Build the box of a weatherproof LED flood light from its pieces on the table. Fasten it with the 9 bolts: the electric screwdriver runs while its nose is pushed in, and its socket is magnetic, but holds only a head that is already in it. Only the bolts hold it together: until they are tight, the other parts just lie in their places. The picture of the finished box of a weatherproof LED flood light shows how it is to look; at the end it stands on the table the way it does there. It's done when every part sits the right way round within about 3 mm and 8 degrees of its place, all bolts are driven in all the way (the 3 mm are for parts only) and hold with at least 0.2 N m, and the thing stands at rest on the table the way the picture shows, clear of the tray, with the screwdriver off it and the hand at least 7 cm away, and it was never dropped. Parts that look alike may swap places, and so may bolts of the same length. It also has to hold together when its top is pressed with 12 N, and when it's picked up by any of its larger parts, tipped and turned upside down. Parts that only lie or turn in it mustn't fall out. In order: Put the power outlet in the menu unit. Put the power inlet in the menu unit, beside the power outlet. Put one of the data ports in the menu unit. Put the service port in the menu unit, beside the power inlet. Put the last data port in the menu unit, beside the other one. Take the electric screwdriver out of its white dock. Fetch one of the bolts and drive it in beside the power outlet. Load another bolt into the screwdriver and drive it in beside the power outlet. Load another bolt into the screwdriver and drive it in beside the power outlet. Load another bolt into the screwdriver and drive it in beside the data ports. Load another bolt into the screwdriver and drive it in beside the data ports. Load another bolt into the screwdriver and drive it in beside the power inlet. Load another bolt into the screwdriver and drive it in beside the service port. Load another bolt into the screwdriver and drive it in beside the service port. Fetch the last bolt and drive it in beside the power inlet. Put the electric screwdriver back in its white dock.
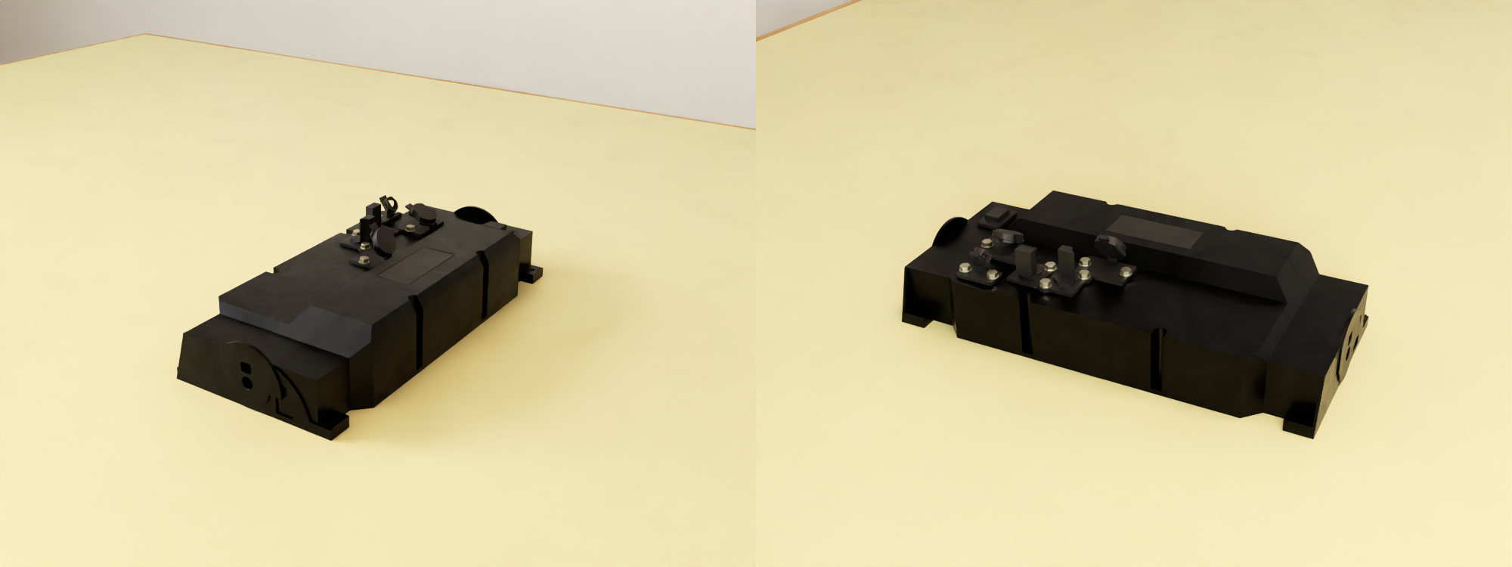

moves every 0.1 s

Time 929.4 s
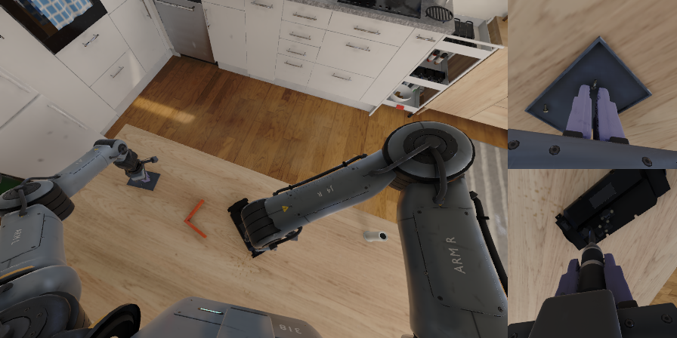C568 R504664251500600498491502600030e564562279 L356711320483598493538500408010e372599266 E510568

L500487501
L499489500
L499493500
hold
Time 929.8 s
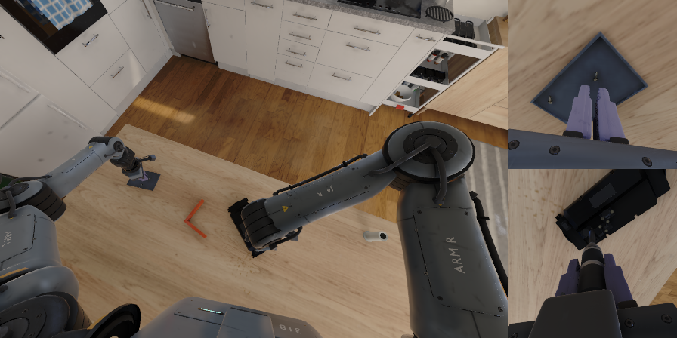C568 R504664251500600498491502600030e564562279 L356706321483598493538500407010e369596265 E510568

L500499500
hold
hold
hold
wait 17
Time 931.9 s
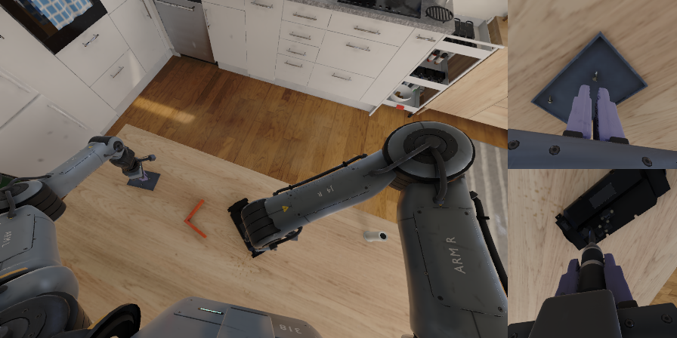C568 R504664251500600498491502600030e564562279 L356706320483598493538500408010e369596265 E510568

hold
hold
hold
hold
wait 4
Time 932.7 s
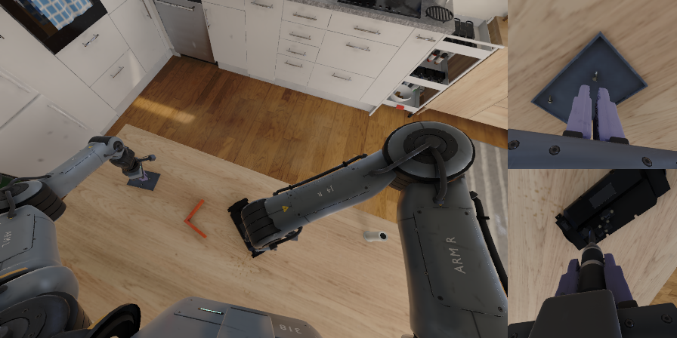C568 R504664251500600498491502600030e564562279 L356706320483598493538500408010e369596265 E510568

hold
hold
hold
L500500500501497499500
L501500500501493499500
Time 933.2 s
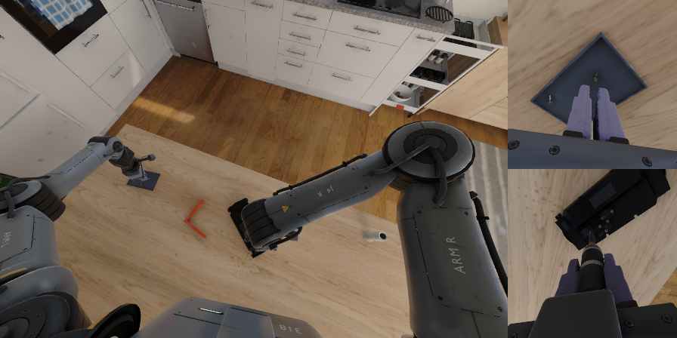C568 R504664251500600498491502600030e564562279 L356706320484598493541501409010e369596265 E510568

L501500500502487499500
L502500501504481499500
L501500500505476499500
L502501501505471498500
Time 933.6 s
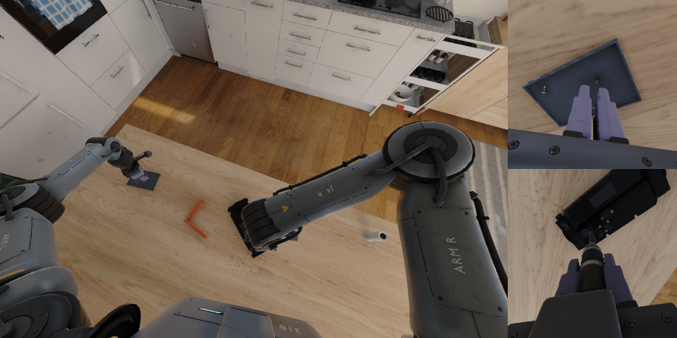C568 R504664251500600498491502600030e564562279 L357706320487599494567505426010e368597263 E510568

L503501501505468497500
L504500501505468497500
L503500500504469497500
L502500501503470497500
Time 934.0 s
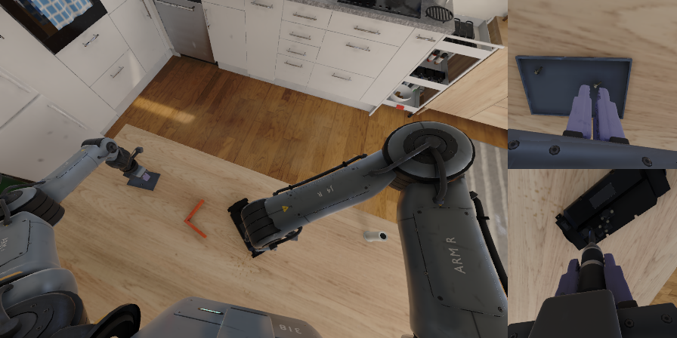C568 R504664251500600498491502600030e564562279 L358706321494600496594505467010e368598261 E510568

L502500502503470497500
L503501501503469497500
L503501501502468497500
L502500502502468497500
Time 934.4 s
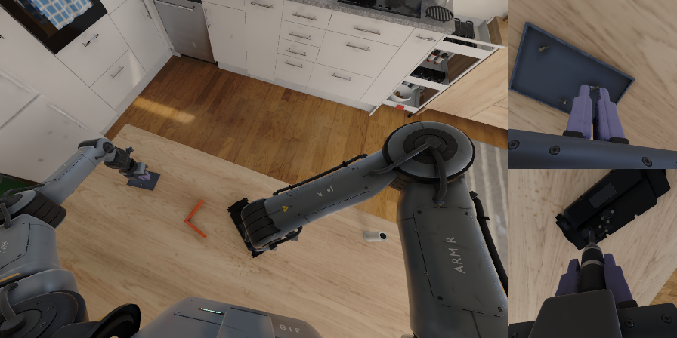C568 R504664251500600498491502600030e564562279 L359707321499600499599501514010e368600260 E510568

L502500502502469497500
L502500500501470496500
L503500501500470496500
L503500501500469496500
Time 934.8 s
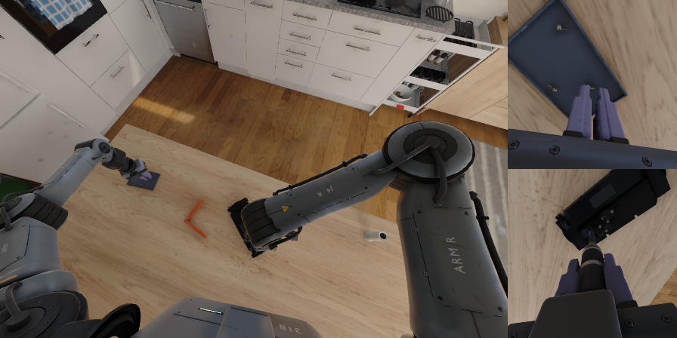C568 R504664251500600498491502600030e564562279 L360707322505600501582495557010e368601259 E510568

L503500501500468496500
L501500500499468495500
L502500501499469495500
L503500501499471496500
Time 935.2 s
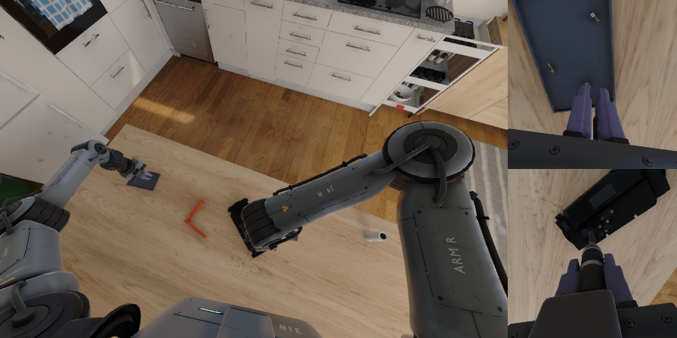C568 R504664251500600498491502600030e564562279 L361707322511599504545492589010e368603257 E510568

L503500500498470496500
L502500501497469495500
L502500501497469494500
L503500501497469494500
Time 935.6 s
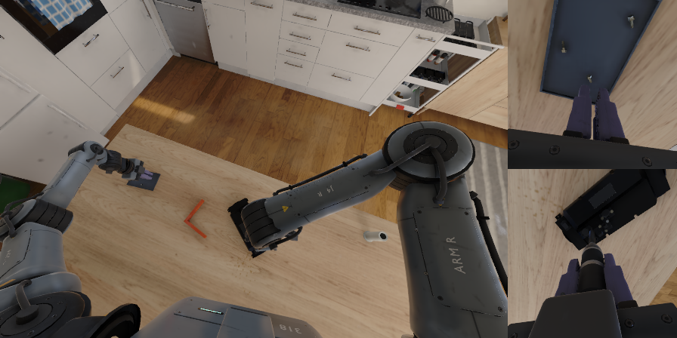C568 R504664251500600498491502600030e564562279 L362707323516599506500494600010e368605256 E510568

L501500500497472495500
L502500501497476496500
L502500501497482497500
L501500500498489498500
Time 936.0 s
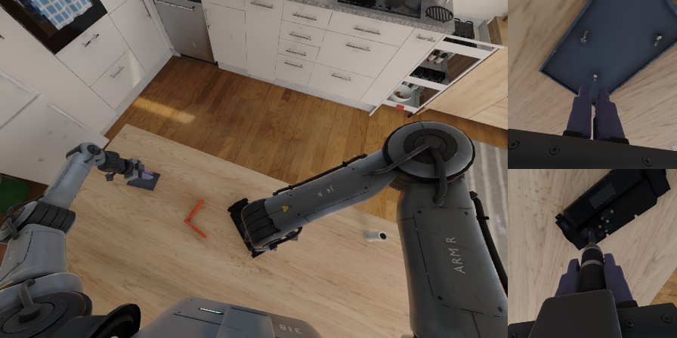C568 R504664251500600498491502600030e564562279 L363707323519598507469499595010e369607256 E510568

L500500500499494499500
L500500500
hold
hold
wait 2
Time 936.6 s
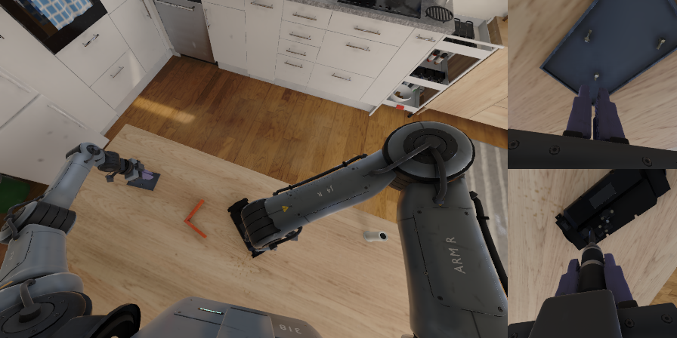C568 R504664251500600498491502600030e564562279 L363707323520598508464500593010e369607256 E510568

hold
hold
hold
hold
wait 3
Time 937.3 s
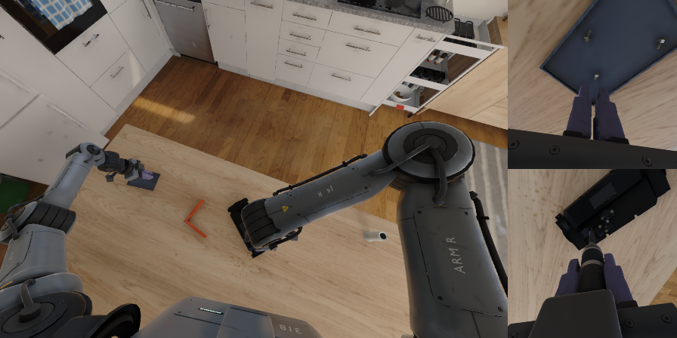C568 R504664251500600498491502600030e564562279 L363707323519598508464500593010e369607256 E510568

hold
hold
hold
hold
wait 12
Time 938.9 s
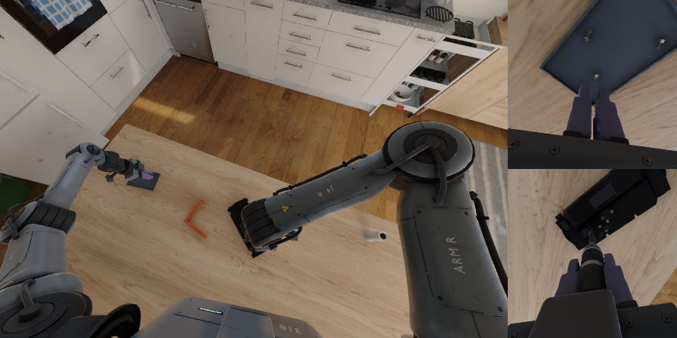C568 R504664251500600498491502600030e564562279 L363707323519598508464500593010e369607256 E510568

hold
hold
hold
hold
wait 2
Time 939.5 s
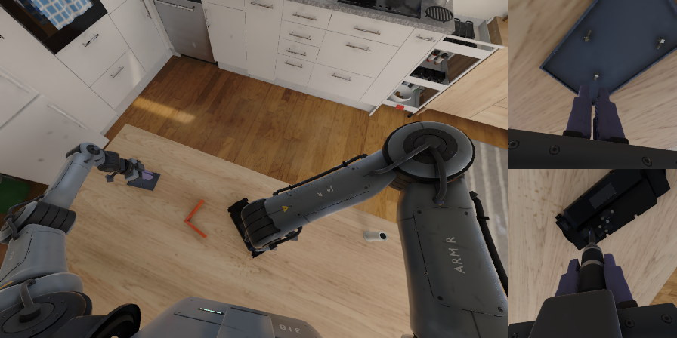C568 R504664251500600498491502600030e564562279 L363707323519598508464500593010e369607256 E510568

hold
hold
hold
hold
hold
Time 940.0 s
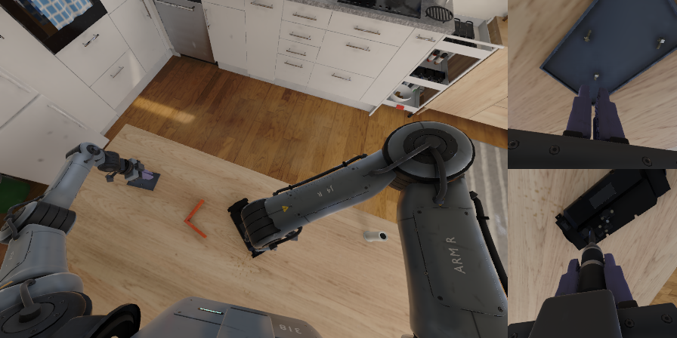C568 R504664251500600498491502600030e564562279 L363707323519598508464500593010e369607256 E510568

hold
hold
hold
hold
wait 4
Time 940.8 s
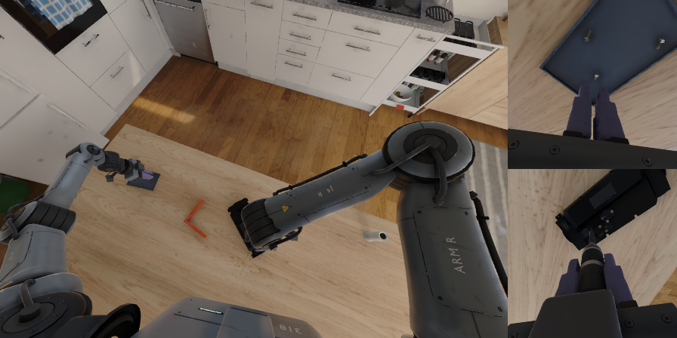C568 R504664251500600498491502600030e564562279 L363707323519598508464500593010e369607256 E510568

hold
hold
hold
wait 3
L500503501
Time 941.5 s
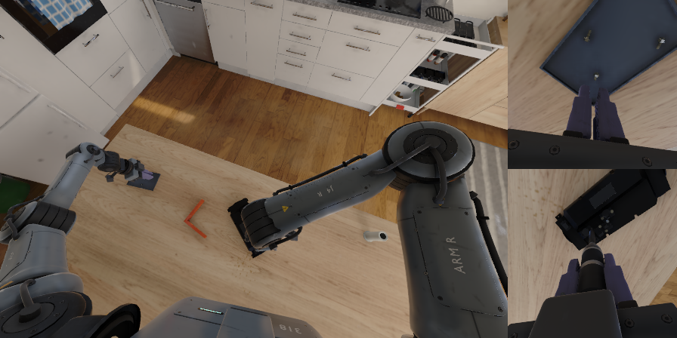C568 R504664251500600498491502600030e564562279 L363707323519598508464500593010e369607256 E510568

L500509501500499499500
L500514500
L500514500500499500500
L499508500
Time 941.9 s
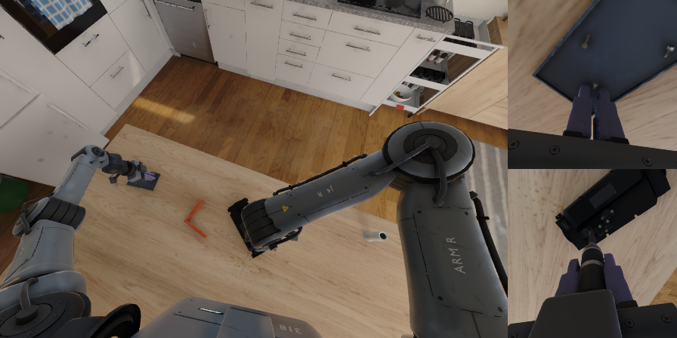C568 R504664251500600498491502600030e564562279 L363712323520598508463500593010e372609259 E510568

hold
hold
L500500500
hold
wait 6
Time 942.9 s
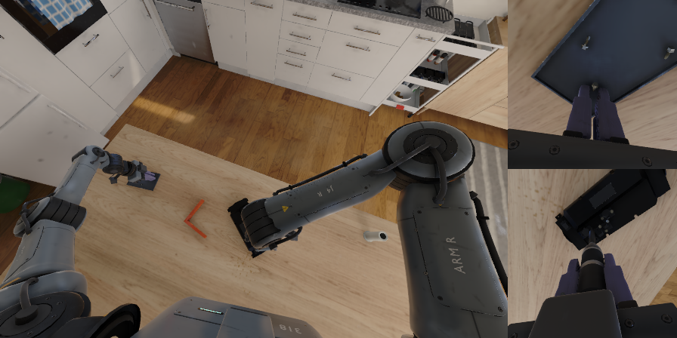C568 R504664251500600498491502600030e564562279 L363712323520598508463500593010e373609259 E510568

hold
hold
hold
hold
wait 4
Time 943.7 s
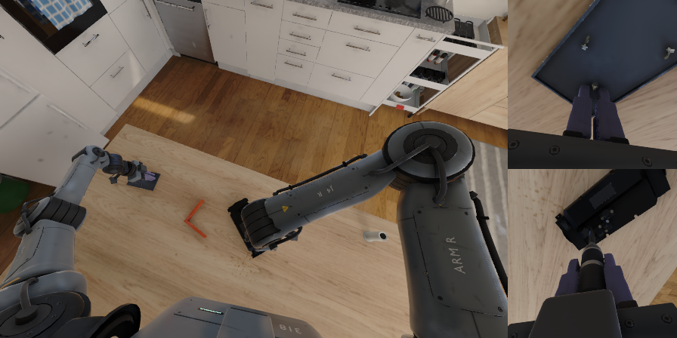C568 R504664251500600498491502600030e564562279 L363712323520598508463500593010e373609259 E510568

hold
hold
hold
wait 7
L500501500
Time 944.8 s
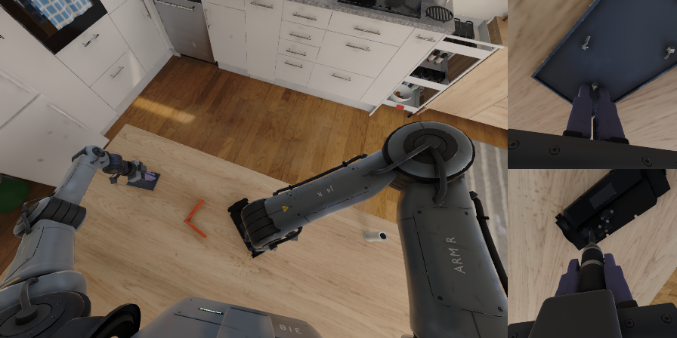C568 R504664251500600498491502600030e564562279 L363712323520598508463500593010e373609259 E510568

L500502500500500500497
hold
L500502500500500500497
hold
L501502499500500500497
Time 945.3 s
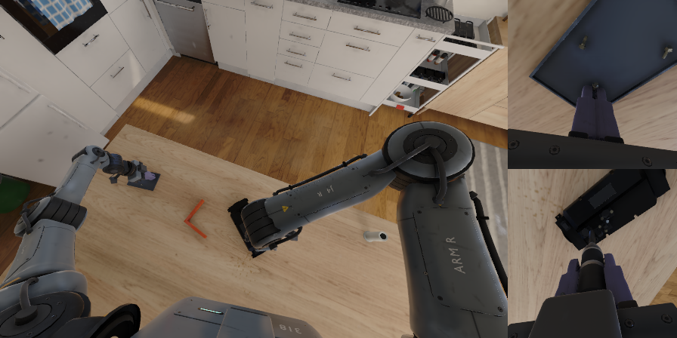C568 R504664251500600498491502600030e564562279 L363712324520598508463500593003e373609259 E510568

hold
L501502498
hold
hold
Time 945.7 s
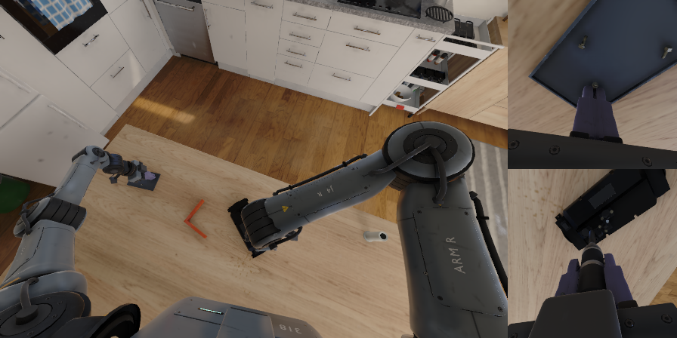C568 R504664251500600498491502600030e564562279 L363712324520598509462499593002e373610259 E510568

L501502498499500499504
hold
hold
hold
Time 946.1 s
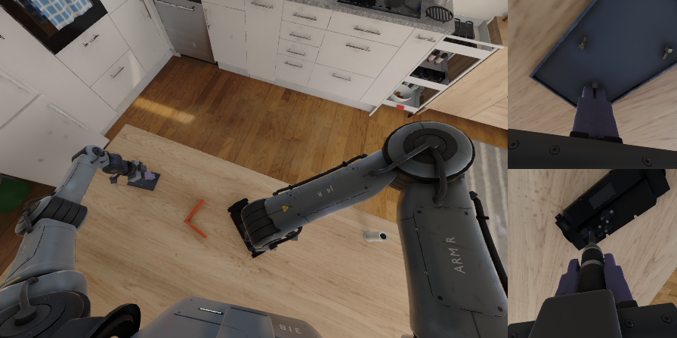C568 R504664251500600498491502600030e564562279 L363712324520598508462500593002e373609259 E510568

L501502498500500500500
hold
hold
hold
hold
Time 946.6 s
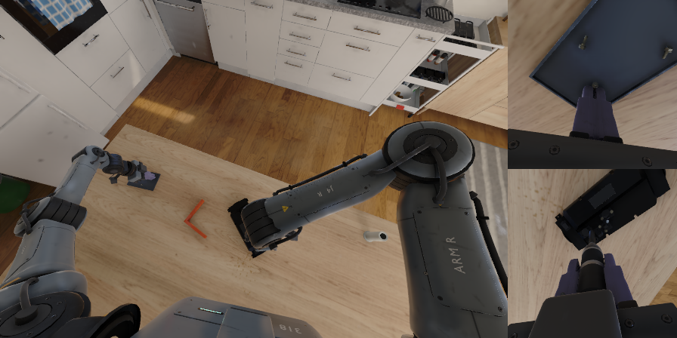C568 R504664251500600498491502600030e564562279 L363712324520598509462500593002e373610259 E510568

hold
hold
hold
hold
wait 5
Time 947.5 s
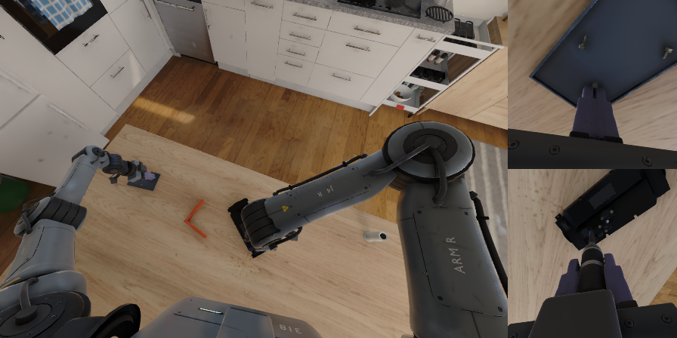C568 R504664251500600498491502600030e564562279 L363712324520598509462500593002e373609259 E510568

hold
hold
hold
hold
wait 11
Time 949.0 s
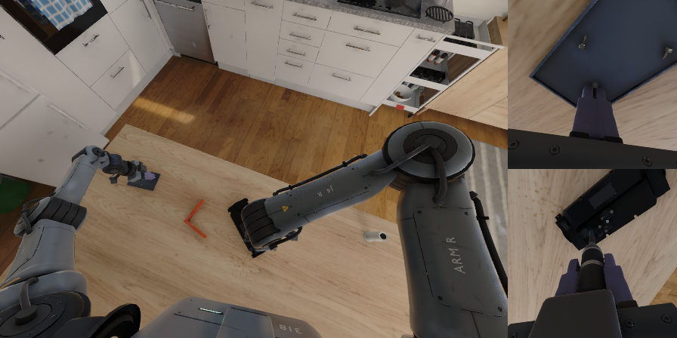C568 R504664251500600498491502600030e564562279 L363712324520598509462500593002e373609259 E510568

hold
hold
hold
hold
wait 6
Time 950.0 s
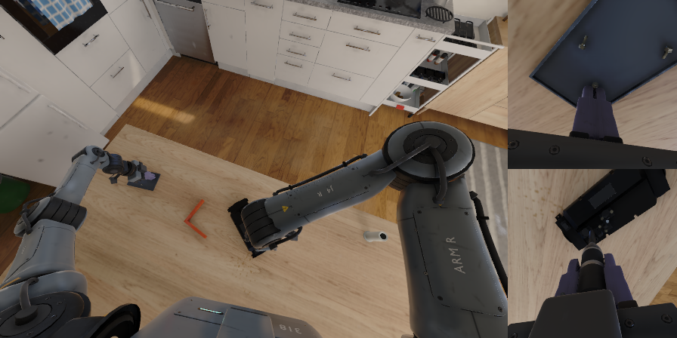C568 R504664251500600498491502600030e564562279 L363712324520598509462500593002e373609259 E510568

hold
hold
hold
hold
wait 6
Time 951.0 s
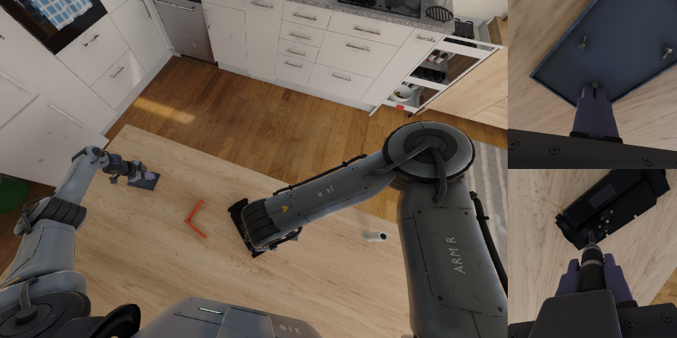C568 R504664251500600498491502600030e564562279 L363712324520598509462500593002e373609259 E510568

hold
hold
hold
hold
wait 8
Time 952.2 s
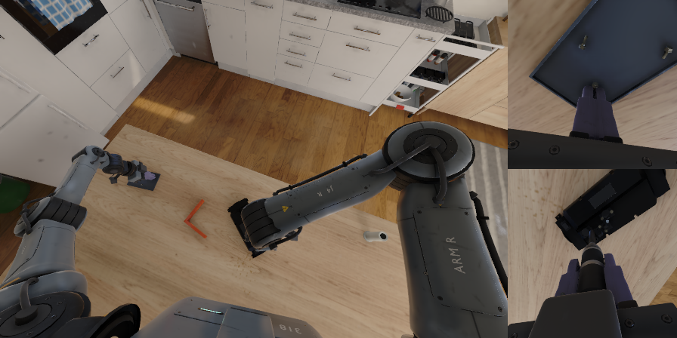C568 R504664251500600498491502600030e564562279 L363712324520598509462500593002e373609259 E510568

hold
hold
hold
hold
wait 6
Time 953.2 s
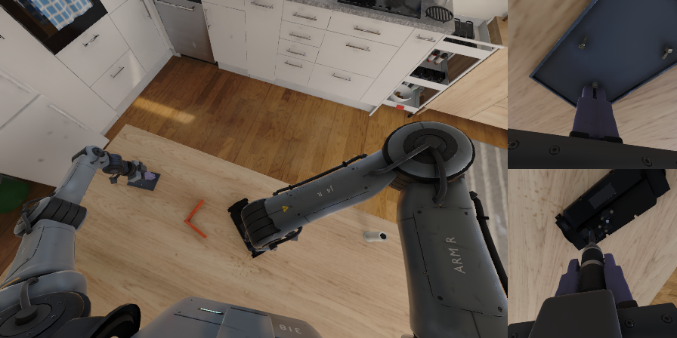C568 R504664251500600498491502600030e564562279 L363712324520598509462500593002e373609259 E510568

hold
hold
hold
hold
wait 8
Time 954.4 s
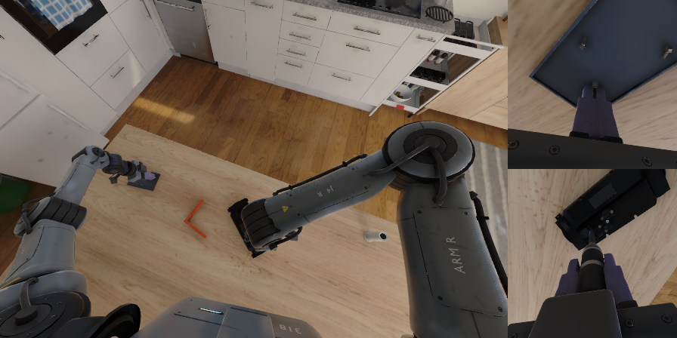C568 R504664251500600498491502600030e564562279 L363712324520598509462500593002e373609259 E510568

hold
hold
hold
hold
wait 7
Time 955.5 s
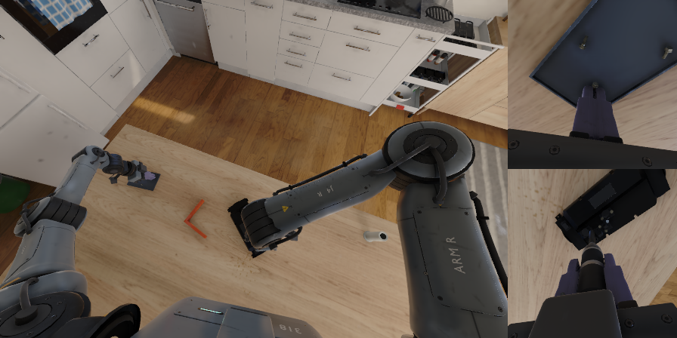C568 R504664251500600498491502600030e564562279 L363712324520598509462500593002e373609259 E510568

hold
hold
hold
hold
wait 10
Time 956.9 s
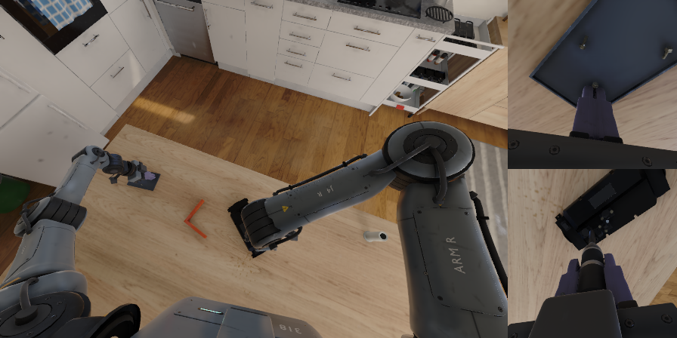C568 R504664251500600498491502600030e564562279 L363712324520598509462500593002e373609259 E510568

hold
hold
hold
hold
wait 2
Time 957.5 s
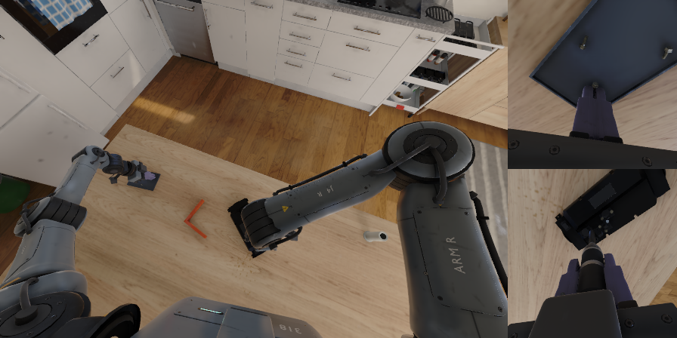C568 R504664251500600498491502600030e564562279 L363712324520598509462500593002e373609259 E510568

hold
hold
hold
hold
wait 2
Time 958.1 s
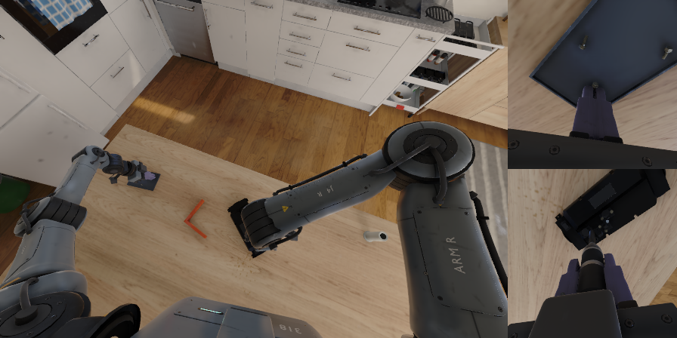C568 R504664251500600498491502600030e564562279 L363712324520598509462500593002e373609259 E510568

hold
hold
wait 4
L501500498
L501497498
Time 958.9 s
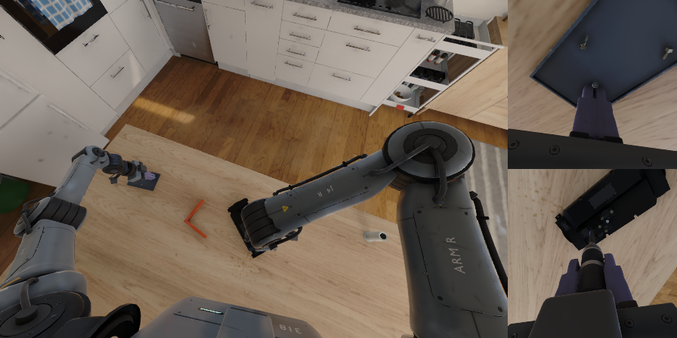C568 R504664251500600498491502600030e564562279 L363712323520598508462500593002e373609259 E510568

L501491499
L503485499501502500500
L509482496502507499500
L517482491503514498500
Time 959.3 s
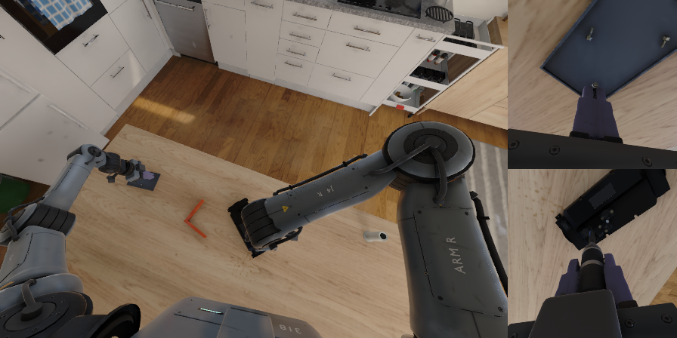C568 R504664251500600498491502600030e564562279 L364707323520597509465499594002e368607254 E510568

L527485486504521497500
L534488483506525497500
L536492482507527496500
L536493482508528496500
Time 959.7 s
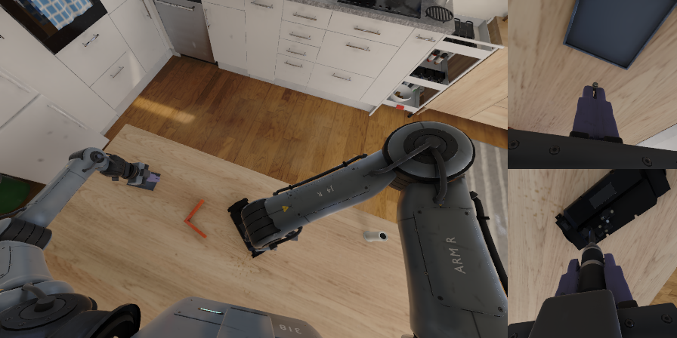C568 R504664251500600498491502600030e564562279 L378701315528596508502491600002e361603245 E510568

L537493482509529496500
L538492480510530496500
L540493480511530496500
L539493481511529496500
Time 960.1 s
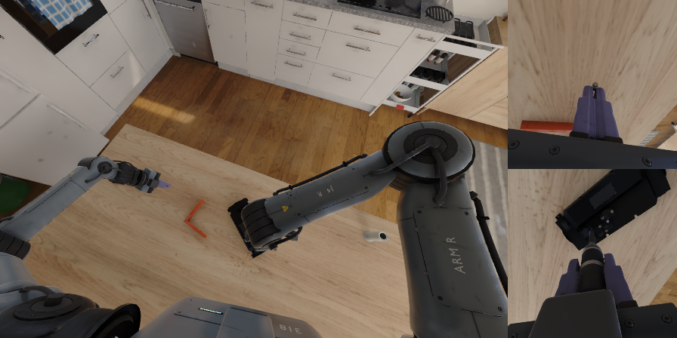C568 R504664251500600498491502600030e564562279 L395698307536593507544476586002e356598239 E510568

L537495482511527496500
L534496483511527496500
L535496481512527496500
L537496481514527496500
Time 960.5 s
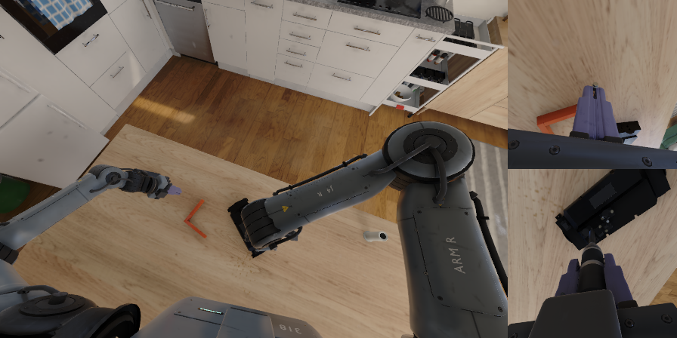C568 R504664251500600498491502600030e564562279 L411696299544589506573460555002e355595237 E510568

L537497481514526496500
L536497481514526496500
L537497481515526496500
L538498480516526496500
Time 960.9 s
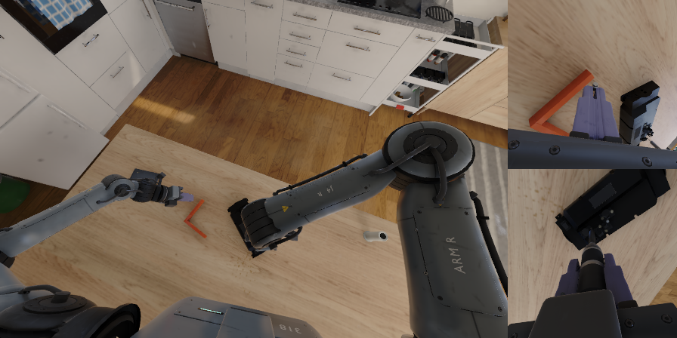C568 R504664251500600498491502600030e564562279 L427695290552585506584448512002e354595235 E510568

L539498480517526495500
L539498480517526495500
L537498480517525496500
L536498481517524496500
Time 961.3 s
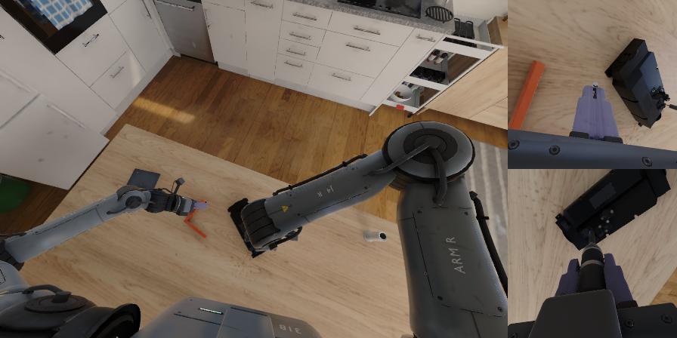C568 R504664251500600498491502600030e564562279 L442694282559580505578444471002e356599234 E510568

L537499481518524496500
L539500481520524496500
L540500479521524496500
L538500480521523496500
